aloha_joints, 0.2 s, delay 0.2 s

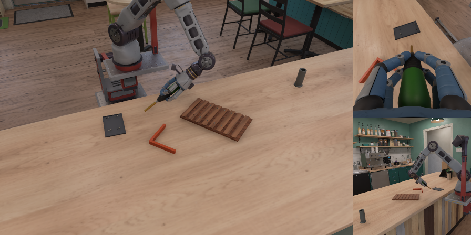R joints -28 39 107 -37 75 -106, 740 70 130, -15 -75 -65, -94 32 -15, 7, tips 20 -10 145, 18 13 146, -18 13 145, -18 -12 145. Torso joints 355. Base. Camera 1757 -284 928, -70 28 -66, 38 93 0
[-0.494, 0.679, 1.860, -0.651, 1.315, -1.844, 0.06, 0.020, -0.010, 0.145, 0.018, 0.013, 0.146, -0.018, 0.013, 0.145, -0.018, -0.012, 0.145, 0.355, 0.000, 0.000, 0.000]

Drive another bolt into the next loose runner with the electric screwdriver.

[-0.430, 0.729, 2.040, -0.816, 1.281, -1.835, 0.00, 0.018, 0.001, 0.140, 0.019, -0.009, 0.136, -0.017, -0.007, 0.135, -0.017, 0.010, 0.133, 0.355, 0.000, 0.000, 0.000]
